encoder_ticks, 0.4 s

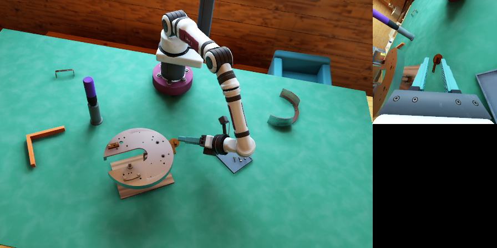R joints -37 73 64 -69 121 -10, 329 112 45, -31 -81 -50, -42 59 -69, 30. Camera 1067 175 1042, -63 -6 -77, -18 98 7
1623,2873,2780,1262,3426,1936,30

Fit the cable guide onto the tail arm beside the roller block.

1613,2762,2959,1347,3192,1927,30
